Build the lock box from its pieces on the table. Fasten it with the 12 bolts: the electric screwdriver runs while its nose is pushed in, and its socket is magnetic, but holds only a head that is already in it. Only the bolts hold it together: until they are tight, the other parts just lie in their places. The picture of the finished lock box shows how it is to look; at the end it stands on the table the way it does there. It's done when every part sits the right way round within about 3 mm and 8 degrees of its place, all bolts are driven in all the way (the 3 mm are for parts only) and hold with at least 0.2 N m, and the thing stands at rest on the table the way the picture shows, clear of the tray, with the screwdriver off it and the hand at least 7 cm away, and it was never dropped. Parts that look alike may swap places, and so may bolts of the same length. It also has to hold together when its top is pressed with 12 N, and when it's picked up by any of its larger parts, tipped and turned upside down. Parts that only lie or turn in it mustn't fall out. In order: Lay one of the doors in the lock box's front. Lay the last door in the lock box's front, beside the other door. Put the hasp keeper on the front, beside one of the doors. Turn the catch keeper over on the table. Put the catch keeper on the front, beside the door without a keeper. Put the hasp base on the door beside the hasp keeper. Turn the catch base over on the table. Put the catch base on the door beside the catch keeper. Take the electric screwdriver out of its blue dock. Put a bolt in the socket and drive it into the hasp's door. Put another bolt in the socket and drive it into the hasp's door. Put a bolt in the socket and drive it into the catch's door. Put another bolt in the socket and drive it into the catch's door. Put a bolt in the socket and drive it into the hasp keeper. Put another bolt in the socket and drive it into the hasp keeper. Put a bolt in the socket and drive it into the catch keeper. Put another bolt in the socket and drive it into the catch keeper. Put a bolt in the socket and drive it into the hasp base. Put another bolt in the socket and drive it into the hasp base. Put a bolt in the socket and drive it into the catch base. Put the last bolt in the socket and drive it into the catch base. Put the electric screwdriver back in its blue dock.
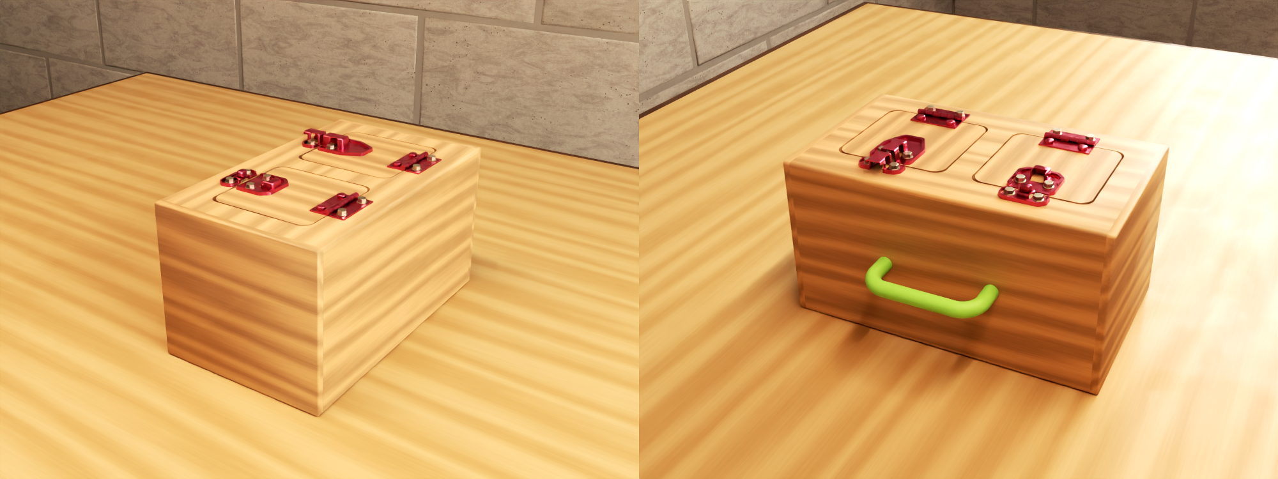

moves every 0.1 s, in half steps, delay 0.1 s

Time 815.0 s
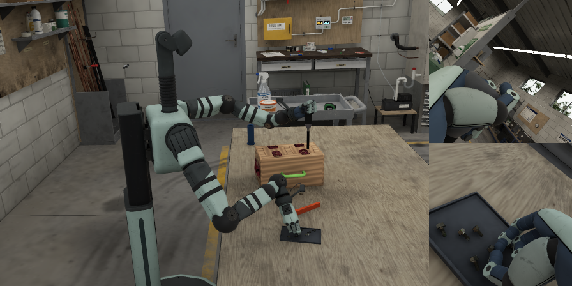C520 R567719598530595500500500400000t516534589i517546591m506538553r492536547e498684570 L597623692512471405405525481000t533447586i517470565m505473562r493475557e504631746

hold
hold
hold
hold
hold
Lm500489483
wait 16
Rt502505498
hold
hold
hold
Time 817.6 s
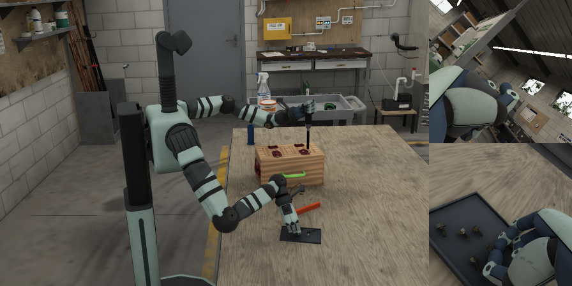C520 R567719598530595500500500400000t516534590i517545591m506538553r492536547e498684570 L597623692512471405405525481000t533447586i517470565m505473562r493475557e504631746

hold
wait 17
Rt501506497
hold
hold
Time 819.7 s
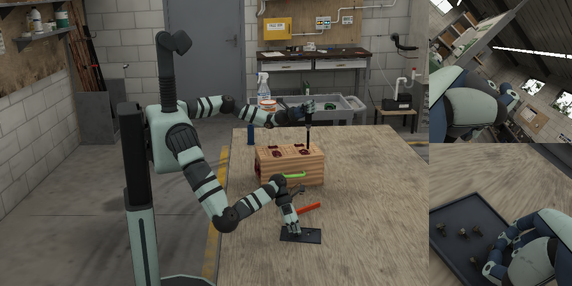C520 R567719598530595500500500400000t516534590i517546591m506538553r492536547e498684570 L597623692512471405405525481000t533447586i517470565m505473562r493475557e504631746

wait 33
Rt500506497
hold
hold
hold
hold
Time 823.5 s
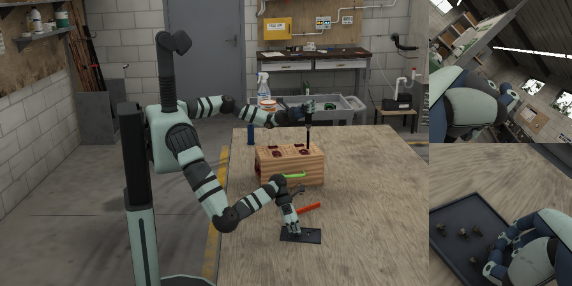C520 R567719598530595500500500400000t516534590i517546591m506538553r492536547e498684570 L597623692512471405405525481000t533447586i517470565m505473562r493475557e504631746

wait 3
R498496501502498499500 L496492499
R498492501 L496488499
R506490498501498496500 L494478496500496500500
R516490497500496494500 L495468491500490500500
R534492495499492490500 L496454480502482499500m500489483
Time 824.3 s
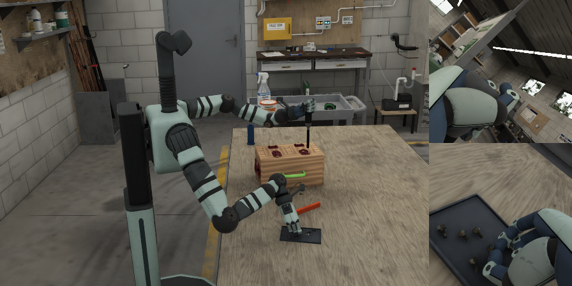C520 R568717598532595501501501400000t516534590i517546591m506538553r492536547e498684569 L597620692513470406405525479000t533447586i517470565m505473562r493475557e504627747

R551494494499486485500 L494446470502476499500
R563496494502482480500 L493438460500466500500
R570496494503480478500 L493436454500460500500
R568492501504480475500 L494434449502456499500
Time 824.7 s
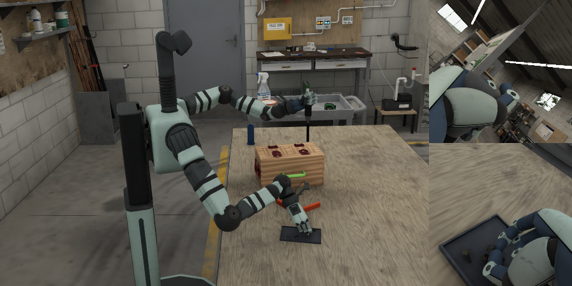C520 R580716597542591505512500401000t516534590i517546591m506538553r492536547e501681568 L597609685533470410412524460000t533447586i517470565m504473562r493475557e502614747

R558486510504480475500 L494434449503456501500
R544474525505480477500 L493432448501456502500
R530464540505480477500 L493434448500456500500e515470451
R520458554507478477500 L493442454500460500500
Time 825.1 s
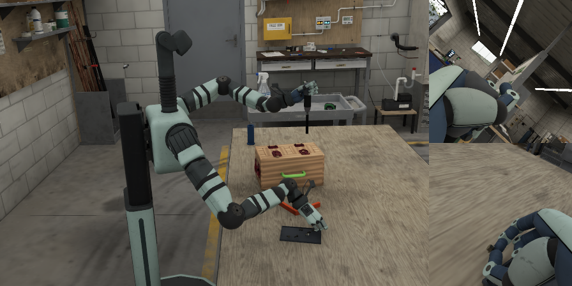C520 R592713601555582515526500404000t516534590i517546591m506538553r492536547e504677567 L597595674559471425429525434000t533447586i517470565m504473562r493475557e503604739

R517456562509480478500 L494454464500468500500
R514454567509480478500 L496466476500476500500
R511452564509480478500 L496476487500484500500
R511452564509478478500t501506497 L496486495
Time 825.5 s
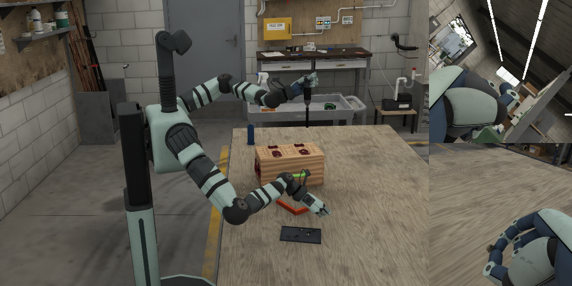C520 R597703614564571529541500409000t516534590i517546591m506538553r492536547e509672566 L597587667574470439445525420000t533447586i516470565m504473562r493475556e505602731

R512454566510478480500
R511454564513480481500
R510454562513480481500
R512454561513480481500
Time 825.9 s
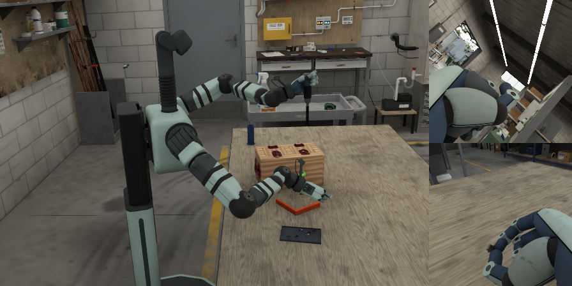C520 R600693628568558544554501416000t516534590i517546591m506538553r492536547e514667567 L597586667575470441446525419000t533447586i516470565m504473562r493475556e506602731

R513454559515480480500e516498518 Lm501489483
R516454560515478480500
R516454560515478482500
R514452561517480482500
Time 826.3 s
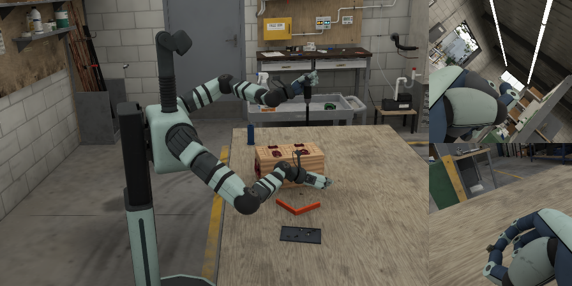C520 R604683641567543560567500425000t516534590i517546591m506538553r492536547e518666570 L597586667575470441446525419000t533447586i516470565m505473562r493475556e506603731

R512454561518480484500
R515454563516480484500e515506531
R517456562516480484500
R517456562518480485500
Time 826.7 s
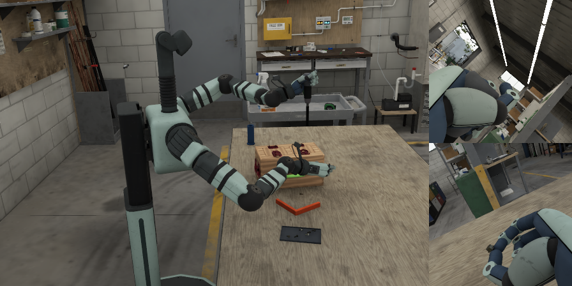C520 R607675653563529572576500434000t516534590i517546591m506538553r492536547e520667575 L597586667575470441446525419000t533447586i516470565m505473562r493475556e506603731

R515456563519480487500
R505460559519478487500
R494462553521478487500e507508527
R475472540521480487500
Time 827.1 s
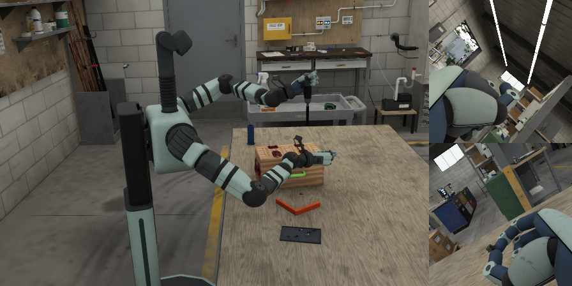C520 R610664668551511585586500449000t516534590i517546591m506538553r492536547e524667583 L597586667575470441446525419000t533447586i516470565m505473562r493475556e506603731

R457482529520480489500
R437490521520480491500
R429494513522480490500
R429500507520482491500e473524484
